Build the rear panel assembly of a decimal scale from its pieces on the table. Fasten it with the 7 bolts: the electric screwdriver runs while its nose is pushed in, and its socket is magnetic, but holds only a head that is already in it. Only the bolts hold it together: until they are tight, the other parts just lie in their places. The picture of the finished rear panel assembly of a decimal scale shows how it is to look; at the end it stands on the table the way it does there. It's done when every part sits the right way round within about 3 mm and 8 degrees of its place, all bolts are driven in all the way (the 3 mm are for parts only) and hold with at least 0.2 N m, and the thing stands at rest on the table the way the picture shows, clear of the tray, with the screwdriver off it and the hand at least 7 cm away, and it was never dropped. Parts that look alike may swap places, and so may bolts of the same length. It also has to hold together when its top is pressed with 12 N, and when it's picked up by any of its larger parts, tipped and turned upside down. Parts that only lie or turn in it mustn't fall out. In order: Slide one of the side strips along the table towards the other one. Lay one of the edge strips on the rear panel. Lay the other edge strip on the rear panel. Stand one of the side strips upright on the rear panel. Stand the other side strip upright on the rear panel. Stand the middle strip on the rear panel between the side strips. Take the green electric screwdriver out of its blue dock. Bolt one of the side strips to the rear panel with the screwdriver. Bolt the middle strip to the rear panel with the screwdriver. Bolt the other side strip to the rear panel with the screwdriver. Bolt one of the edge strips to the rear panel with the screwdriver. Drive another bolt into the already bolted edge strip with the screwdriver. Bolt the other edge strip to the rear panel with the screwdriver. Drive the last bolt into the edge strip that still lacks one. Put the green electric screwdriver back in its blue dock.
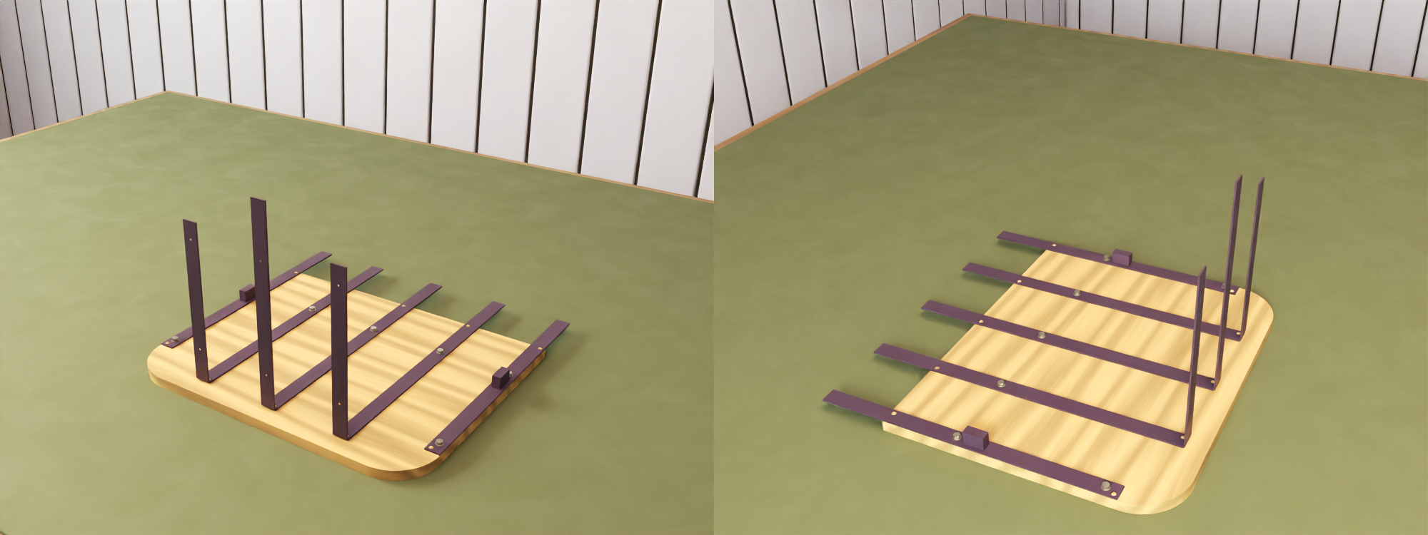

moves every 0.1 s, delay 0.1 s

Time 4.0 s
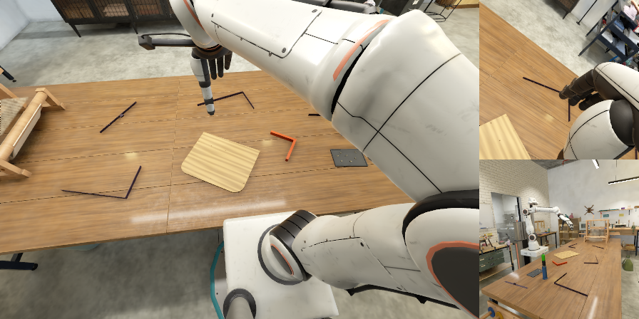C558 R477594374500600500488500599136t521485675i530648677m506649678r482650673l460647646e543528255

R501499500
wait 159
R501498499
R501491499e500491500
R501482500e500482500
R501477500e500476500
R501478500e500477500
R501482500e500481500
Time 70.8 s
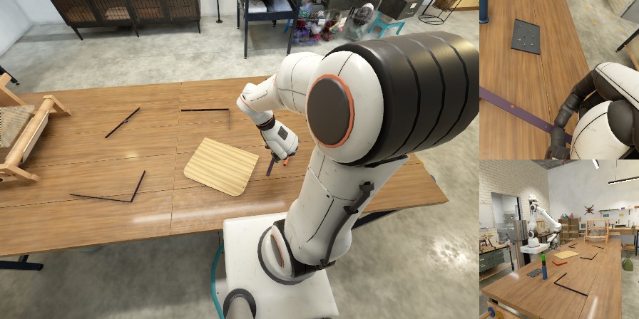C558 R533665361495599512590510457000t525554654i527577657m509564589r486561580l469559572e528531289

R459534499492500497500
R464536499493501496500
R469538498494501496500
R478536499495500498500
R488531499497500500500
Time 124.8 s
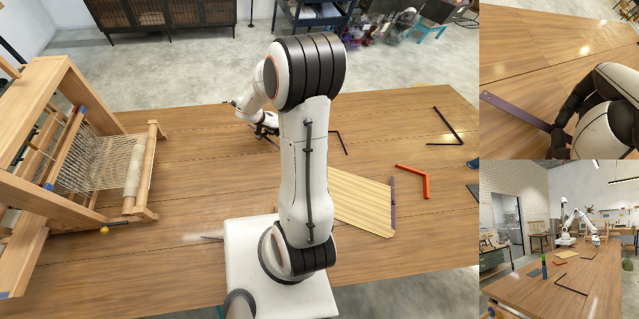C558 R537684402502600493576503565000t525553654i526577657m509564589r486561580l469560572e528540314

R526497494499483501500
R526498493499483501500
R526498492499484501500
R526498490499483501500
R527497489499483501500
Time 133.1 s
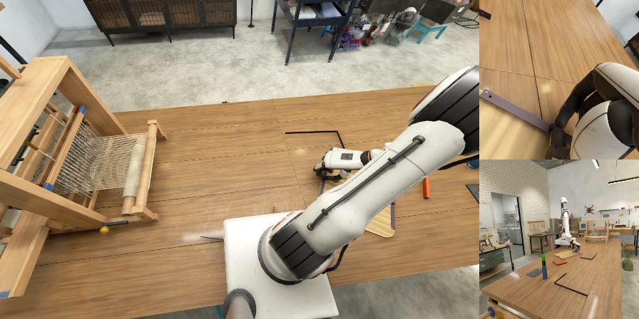C558 R596695347496600500410496544000t525554654i526577657m509564589r486561580l469560572e580550300

hold
hold
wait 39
R499501500
hold
R499501500
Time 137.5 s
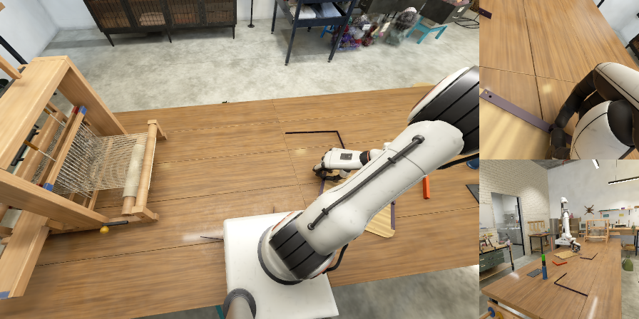C558 R596696347496600500410496544000t525554654i526577657m509564589r486561580l469560572e581550300

hold
R500500500
Rt501509496
Ri502492496
hold
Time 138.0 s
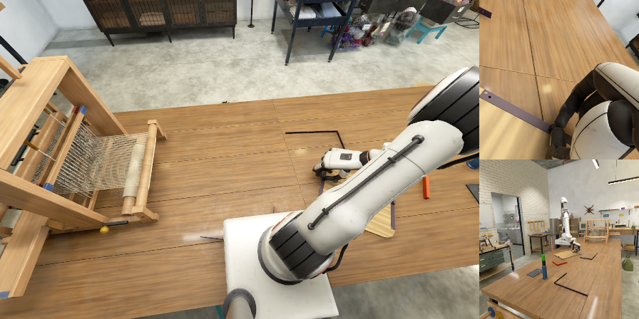C558 R596696347496600500410496544000t525554654i527576656m509564589r486561579l469560572e581550300

Ri501492496
hold
hold
R499501500
hold
hold
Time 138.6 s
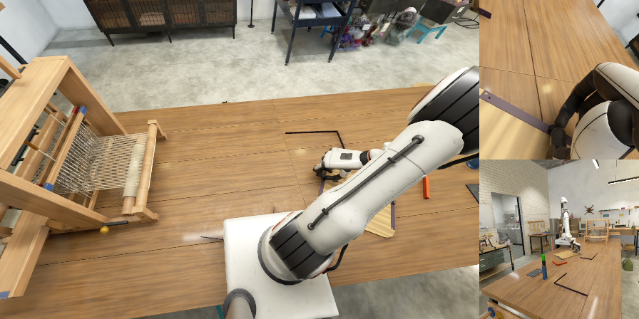C558 R596695347496600500410496544000t524554654i527575656m510564589r486561580l469559572e580550300

hold
hold
hold
hold
hold
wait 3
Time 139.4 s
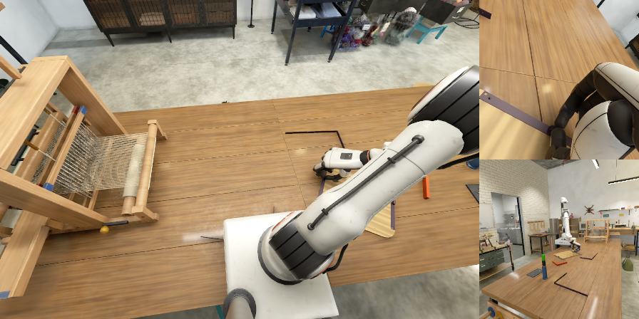C558 R596695347496600501410496544000t524554654i527575656m510564589r486561580l468559572e580550300

hold
hold
hold
hold
hold
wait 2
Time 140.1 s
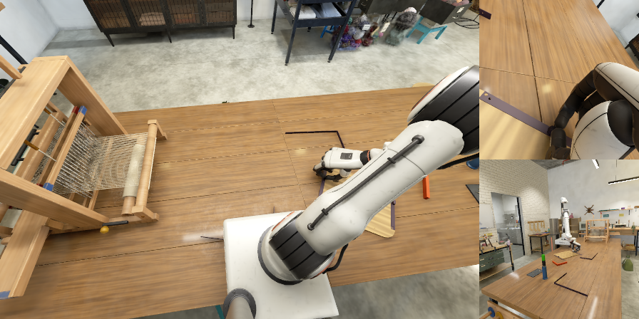C558 R596695347496600501410496544000t524553654i527575655m510564589r486561580l468559572e580550300

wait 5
Rt501508497i501494497
R499503500t501507498i501495498
R499502500t501506498
R499499500i500496499
R499497500t500505498
R499495500
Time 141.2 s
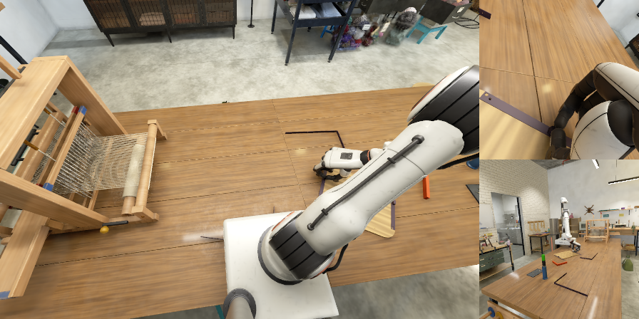C558 R596694347496600500410496544000t524553654i527575656m509564589r486561579l469559572e580549300

R500494500t501504498i501497498
R500494499
R500496499501500499500m500500501l500500501
R499499498503501499500r500500501
R499501497504502499500
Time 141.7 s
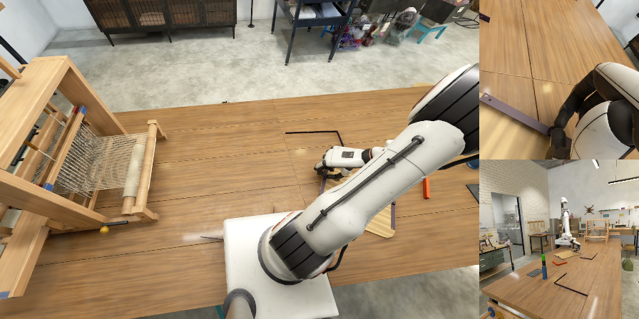C558 R596692347497600502410496544000t524553654i527575656m509564589r486561579l469559573e578548298

Rt500504499m500499501l501499501
hold
R499499500
hold
hold
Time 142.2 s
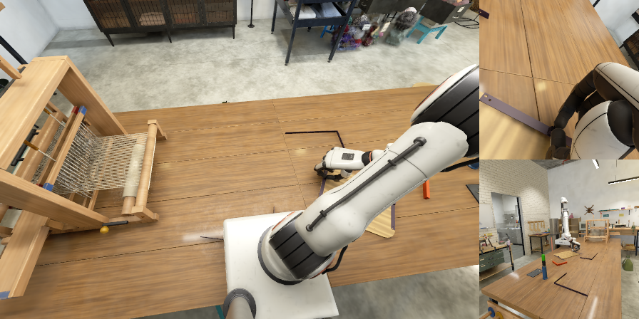C558 R596692347497600505411495546000t524554655i527575656m509563590r486561580l470559574e578547298

Rm500500501
hold
hold
Rr500499501
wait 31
Ri500497499
hold
hold
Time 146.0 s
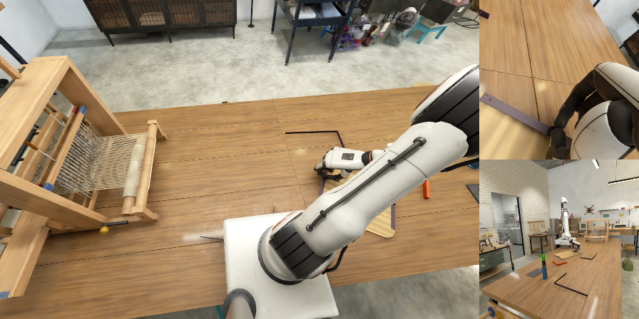C558 R596692347497600504411495546000t524554655i526575657m509563591r486560581l470559574e578547298

Rt501503498
hold
hold
Rt501504498i501496498
hold
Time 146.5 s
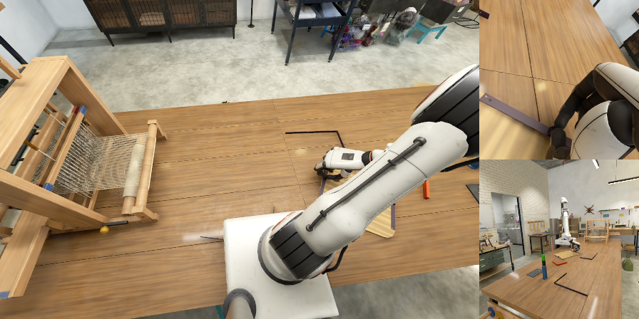C558 R596692347497600504411495546000t524554655i527575657m510563591r486560581l470559574e578547298

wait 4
R499497500
R499493500
R498488502
R497483505499502500500
R493483513499506500500
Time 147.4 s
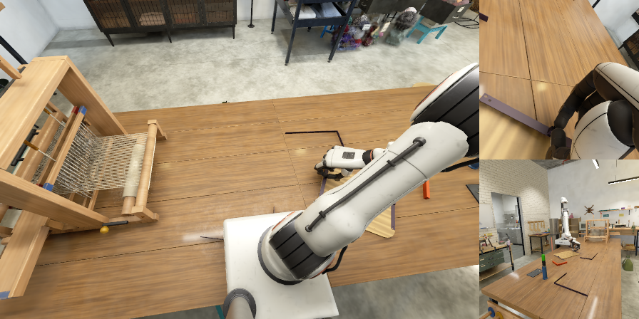C558 R595689348497600504411496546000t524554655i527575657m510563591r486560581l470558574e575545296

R487490525498511500500
R482497534497515499500
R480500538497517499500
R479500538498518499500
R480502534498517499500
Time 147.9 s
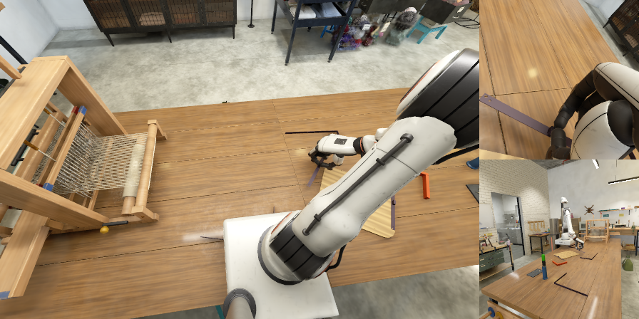C558 R588686364499600499425500567000t524554655i527575657m510563591r486560581l470559574e568543300

R484506526499513499500
R490512517501509500500
R495515509501505500500
R499513503
R500508501
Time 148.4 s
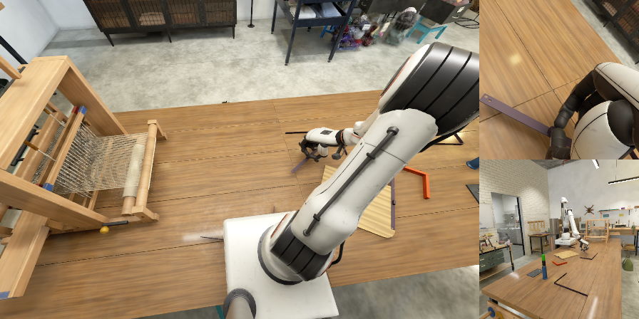C558 R582691374499600496438503579000t524554655i527575657m510563591r486560581l470559574e567545305

R500504499
hold
R500499499
hold
hold
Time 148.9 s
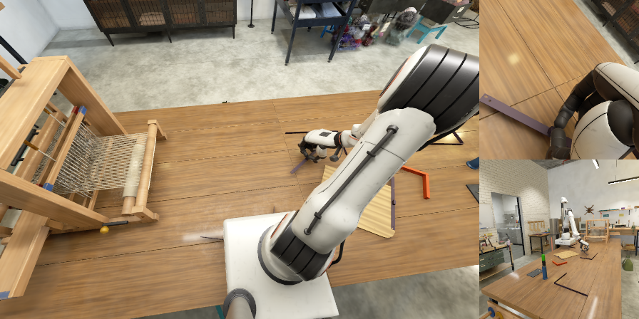C558 R582693374499600497438502579000t524554655i527575657m510563591r486560581l470559574e567545306

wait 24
Rt500504499
Ri500495497
hold
hold
Ri501496498
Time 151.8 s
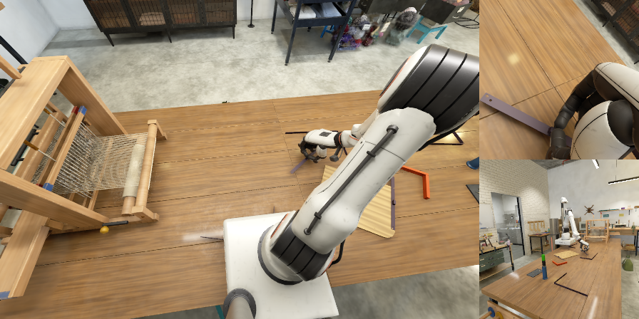C558 R582693374499600497438502579000t524553656i526575656m510563591r486560581l470559574e567545306

hold
hold
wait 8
Rt500505497
hold
hold
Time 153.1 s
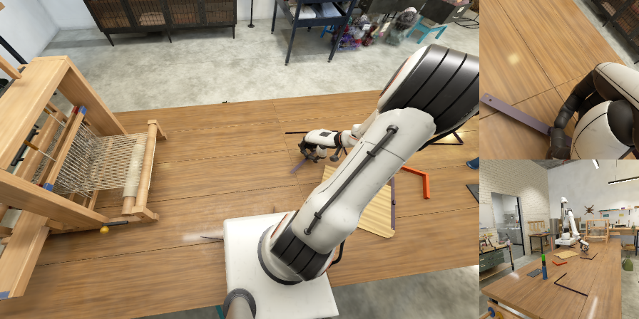C558 R582693374499600497438502579000t524554655i527575657m510563591r486560581l470559574e567545306

hold
hold
hold
hold
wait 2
R500500500499500499500
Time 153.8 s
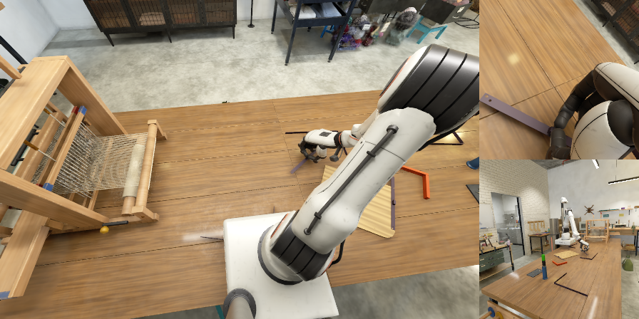C558 R582693374499600497438502579000t524554655i527575657m510563591r486560581l470559574e567545306

R500504500497500497500
R499506500495501496500
R499506500496500496500
R499504500498500498500
R500503500
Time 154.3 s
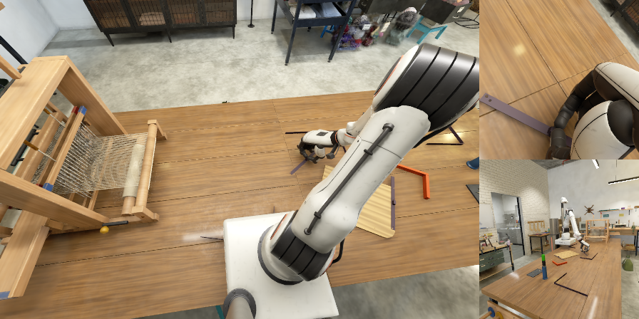C558 R582696374504599491439510579000t524554655i527575657m510563591r486560581l470559574e566546308

R500502500
hold
hold
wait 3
Rt500503499i500498499
Rt500501500i500499500
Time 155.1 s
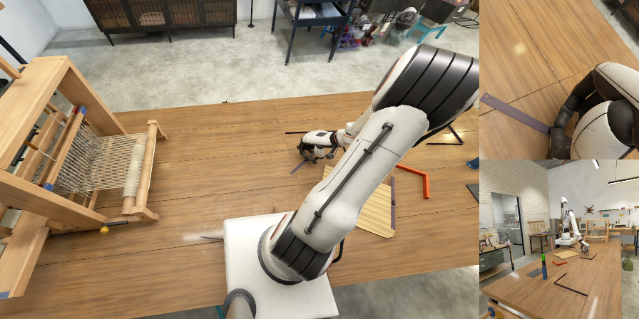C558 R582697374504599491439510579000t524554655i527575657m510563591r486560581l470559574e566546308

Rt500499500i500501500
Rt500498500i500502500
Rt500497500i500503500
Rt500494500i499508500m500500503r500499503l500499502
Rt500492499i498511500
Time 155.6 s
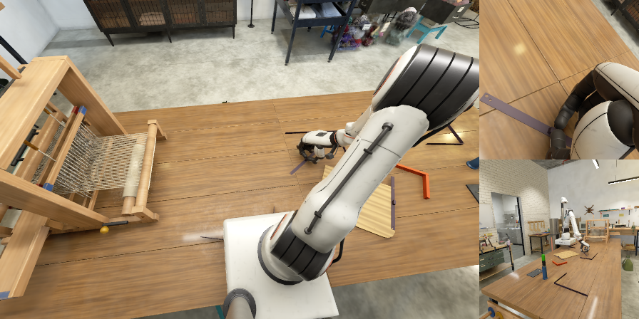C558 R582697374504599491439510579000t524551655i527577657m510563591r486560582l470558574e566546308

Rt500496499m499498510r500498509l500498507
Rm499499510l500499505
Rm500500508r500499507l500499507
Rm500500503
Rm500500502r500500502l500499503
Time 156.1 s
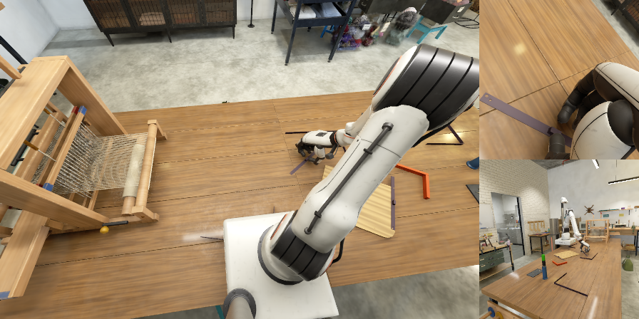C558 R582697374504599491439510579008t524546654i525588657m509562603r486557592l470556582e566546308

Rm500500502r500500501
hold
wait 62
R500497500
R500495499
R500491499
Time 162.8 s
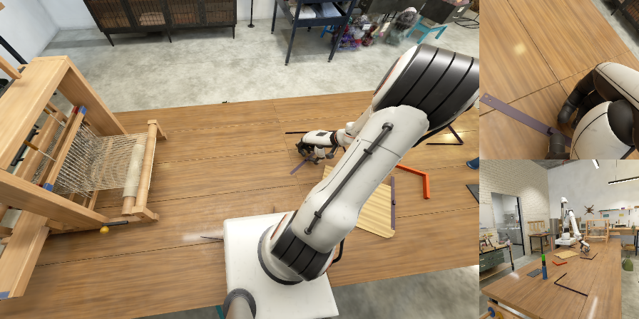C558 R582696374504599491439510579008t524546654i525588657m509561605r486557593l470555584e566546308

R499489499
R499487500
R499485499t501499500i500501500
R501486499503500501500
R503489498507501503500t500499500
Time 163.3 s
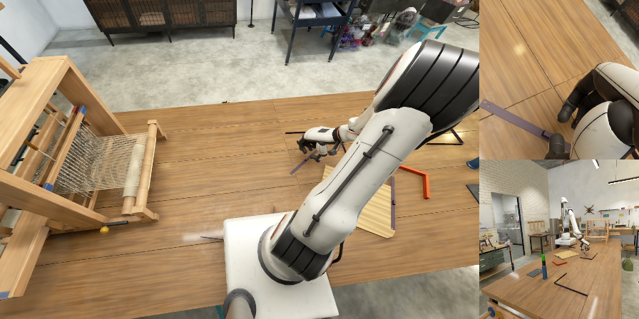C558 R582689374504600493439508579009t525545654i525589657m509561605r486557593l470555584e563543304

R502500498507501504500
R501511499505501503500
R500515499
R500513498501500500500
R500507498
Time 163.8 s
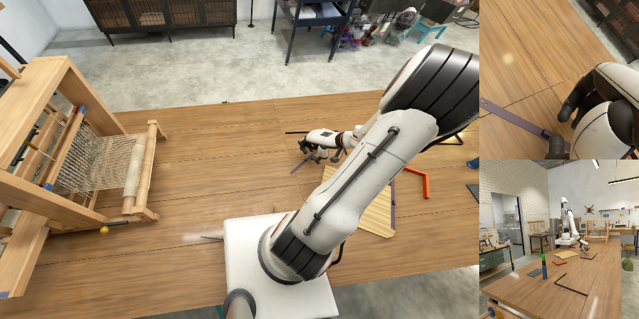C558 R583693374500600500440500580009t524545654i525589657m509561605r486557593l470555584e567545305

hold
hold
hold
R499500500
hold
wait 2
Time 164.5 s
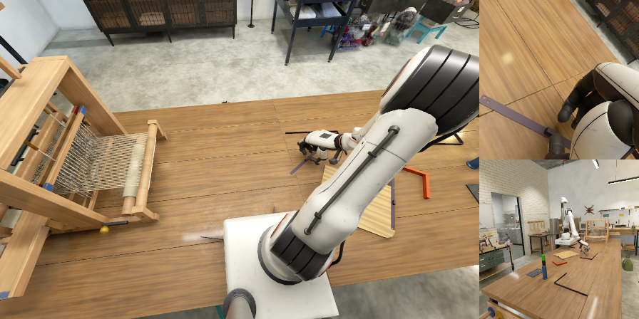C558 R583694374500600500440500580009t524545654i525589657m509561605r486557593l470555584e568545305

R500499499
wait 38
R500500500
R500503500
R500506499
R500508499
R500509500
R500506500
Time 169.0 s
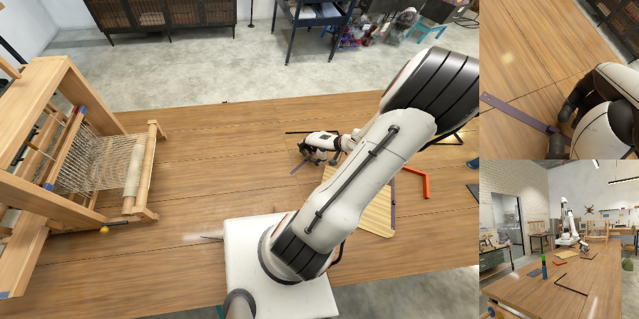C558 R583697374500600500440500580009t524545654i525589657m509561605r486557593l470555584e570547307

R500503499
hold
R499500499
hold
Rt500504500i500496500
Rt500505500i500495500
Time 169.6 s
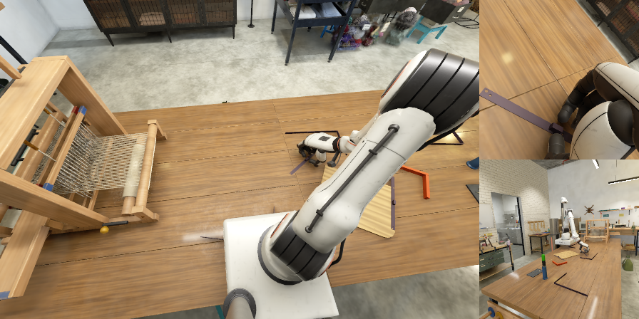C558 R583698374500600500440500580009t524545654i525589657m509561605r486557593l470555584e570548308

Ri501494500
Rt500503500i501494499
Rt500502500i501494499
Rt500502500i500495500
Rt500503500i500495500
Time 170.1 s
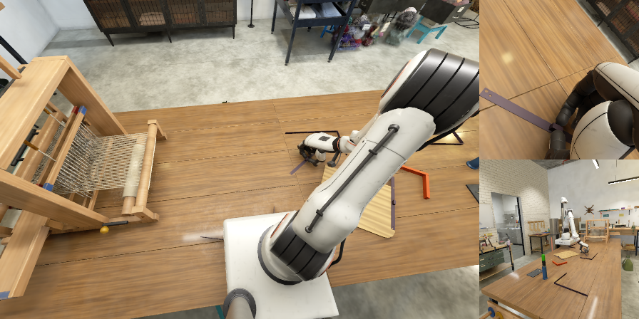C558 R583698374500600500440500580000t524551655i526580656m509561605r486557593l470555584e570548308

Rt500504500i500501500
Rt500499500i500499500
Rt501502498i501496498m500500499r500500499l500500499
Rt501505497i501492496m500499495r500500496l501501496
Rt501508496i502491495
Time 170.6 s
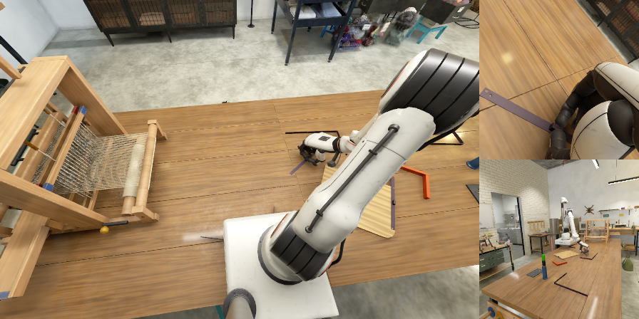C558 R583698374500600500440500580000t525552654i526578657m509561605r486557593l470555584e570548308

Rm500500495r500500496l501501496
Rt501508497m500500495r500500496l500501497
Rr500501496l500501497
Ri501492496m500500496r500501496l500501497
Rm500500496r500501496l500501497
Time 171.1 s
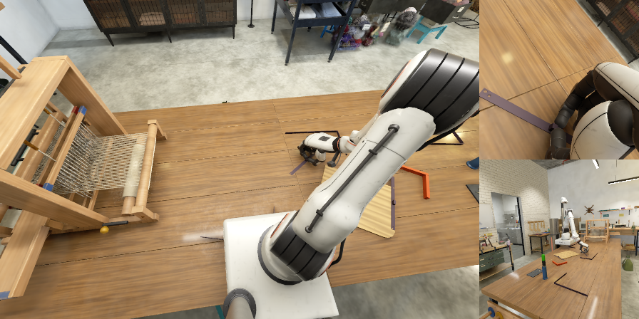C558 R583698374500600500440500580000t525553654i527577656m509561597r486558586l470557577e570548308

Rm500500496r500501496l500501497
Rm500501496r500501496l500501497
hold
Rm500502498r499502498l500501498
Rm500502498
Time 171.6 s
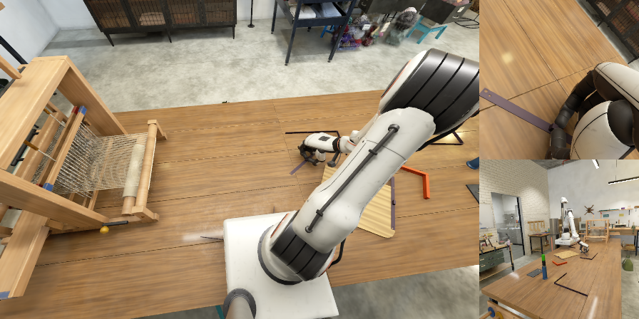C558 R583698374500600500440500580000t525553654i527577656m509563590r486560580l469560572e570548308

hold
Rr500501499
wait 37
R500497500
R500492500
R501485497
R503479492500497501500
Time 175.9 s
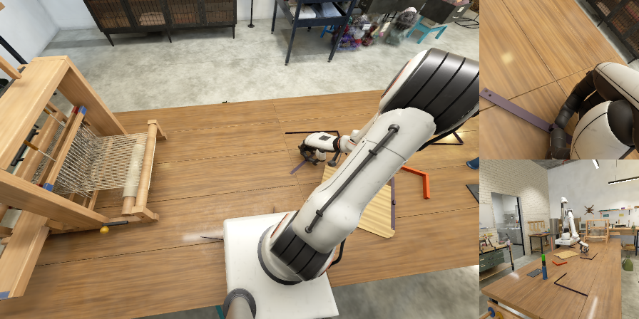C558 R583696374500600500440500580000t525553654i527577656m509564589r486561579l469560572e569546306

R507478486500493501500
R513485476501488501500
R516491467501485501500
R518493463500483501500
R519495463500482501500
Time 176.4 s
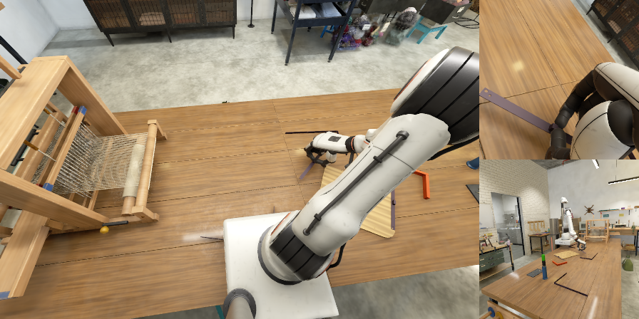C558 R589688362499600503426497567000t525553654i527577656m509564589r486561579l469560572e571544299

R518498465499483501500
R515503472499487501500
R510510482499491500500
R505515491498495500500
R502514497
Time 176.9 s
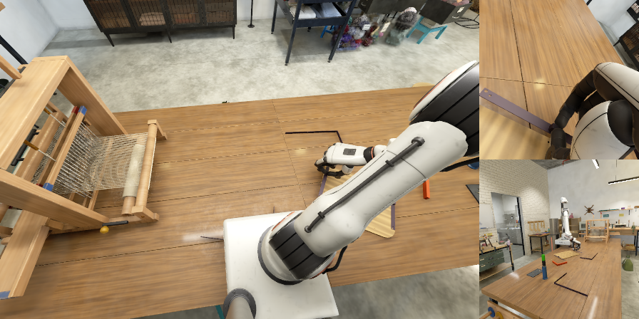C558 R596690348497600503412496547000t525553654i527577656m509564589r486561579l469560572e578547298

R500510499499499500500
hold
hold
hold
hold
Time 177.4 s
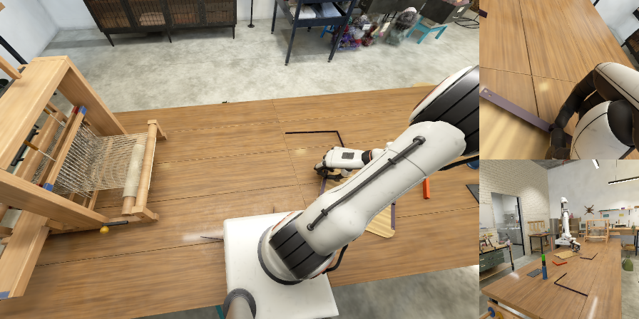C558 R597694348496600502411496546000t525553654i527577656m509564589r486561579l469560572e580549299

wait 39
R500500500
R499502500
R498505500500499500500
R498504499
hold
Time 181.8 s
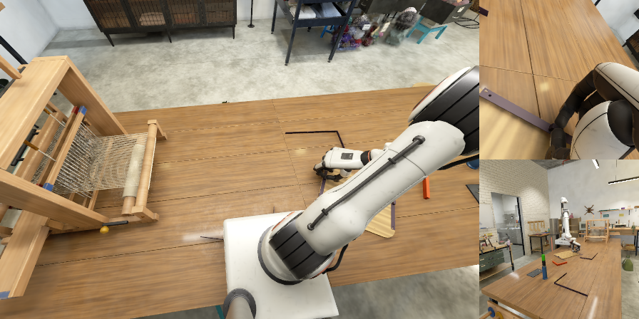C558 R596695348496600502411496545000t525553654i527577656m509564589r486561579l469560572e580550300

hold
R499499500
hold
hold
hold
Rt502508497
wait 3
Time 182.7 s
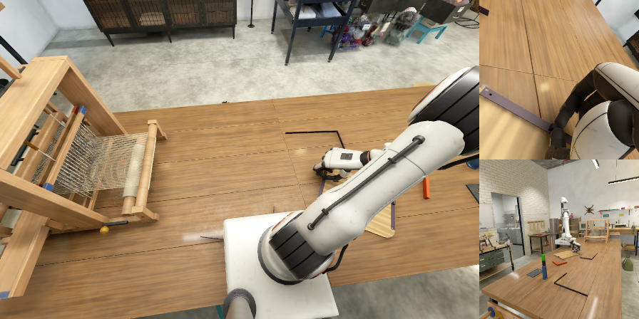C558 R596695348496600502411496545000t525553654i526577656m509564589r486561579l469560572e580550300

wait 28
Rt501508496
hold
hold
hold
hold
hold
hold
hold
hold
R500499499500499499500
R499499499500498499500
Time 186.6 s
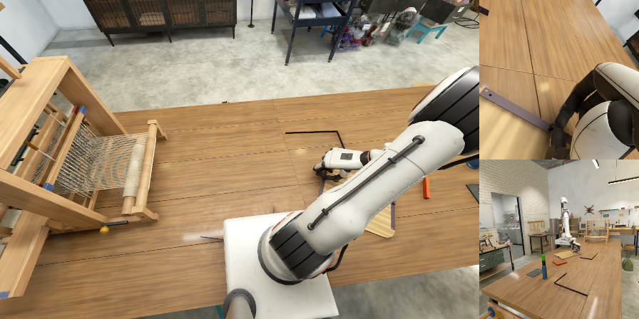C558 R596695348496600502411496545000t525553654i526577656m509564589r486561579l469560572e580550300

R499499500500498499500
hold
hold
hold
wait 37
R499499499500500501500
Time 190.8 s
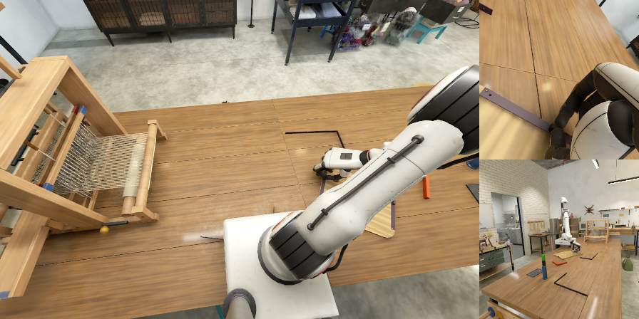C558 R596695348498600502410497543000t525553654i526577656m509564589r486561579l469560572e580550300

R499499499500501501500
R499499499500501501500
hold
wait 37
R500500500
R500502500
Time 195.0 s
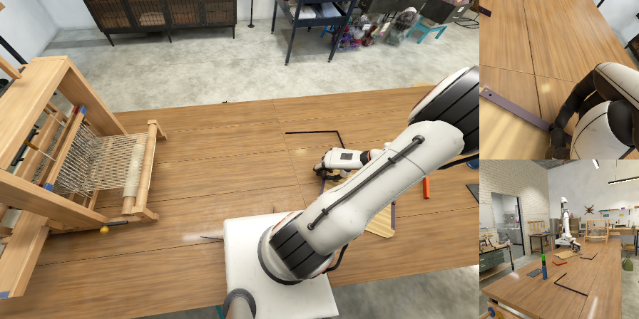C558 R596695347496600502410496544000t525553654i526577656m509564589r486561579l469560572e580550300

R500502500
R500501500
hold
hold
Ri501492496
